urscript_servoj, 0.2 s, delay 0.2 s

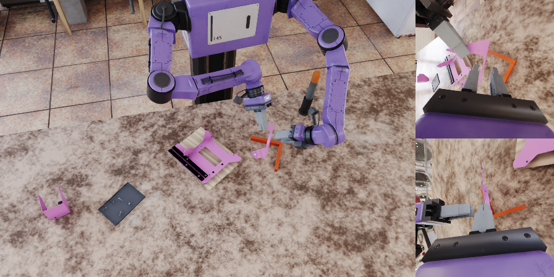R joints 79 22 81 118 -1 104 125, 467 21 898, 67 8 -74, -59 -54 -60, 0. L joints 92 14 55 48 124 109 138, 527 71 884, -57 -46 -68, 21 72 -66, 28. Torso joints 738. Base. Camera 1153 -406 1932, -55 16 -82, 29 96 0
servoj([1.3759, 0.3875, 1.4219, 2.0660, -0.0119, 1.8148, 2.1771]) # right
rq_move(254) # right
servoj([1.6049, 0.2382, 0.9648, 0.8347, 2.1568, 1.9104, 2.4026]) # left
rq_move(180) # left
set_torso([0.738])
set_base([0.000, 0.000, 0.0000])

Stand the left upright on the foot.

servoj([1.5517, 0.3795, 1.3469, 1.9581, 0.1848, 2.0698, 1.9419]) # right
servoj([1.7974, 0.3762, 0.9247, 1.0336, 2.0591, 1.9184, 2.3314]) # left
set_base([0.000, 0.000, -0.0003])
